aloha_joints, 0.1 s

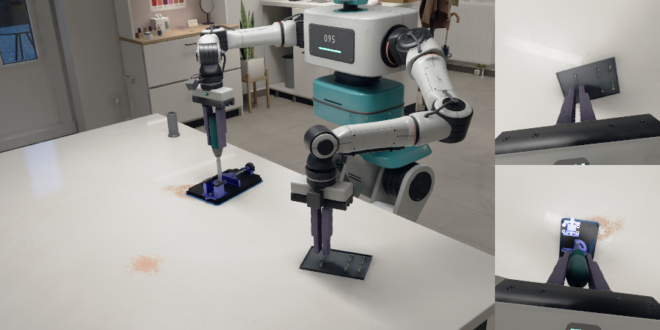R joints 89 27 -86 90 -91 93 48, 491 -104 156, 0 0 -100, 26 -97 0, 35. L joints 55 55 -58 83 -109 90 -130, 498 393 39, 0 0 -100, -48 88 0, 9. Torso joints 341. Base. Camera 1173 1240 703, -46 -80 -38, -85 52 -6
[0.967, 0.967, -1.017, 1.443, -1.902, 1.565, -2.260, 0.07, 1.547, 0.467, -1.507, 1.564, -1.593, 1.624, 0.836, 0.28, 0.341, 0.000, 0.000, 0.000]

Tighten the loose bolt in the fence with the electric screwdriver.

[0.966, 0.967, -1.017, 1.444, -1.902, 1.564, -2.260, 0.07, 1.549, 0.459, -1.506, 1.550, -1.595, 1.625, 0.829, 0.20, 0.341, 0.000, 0.000, 0.000]
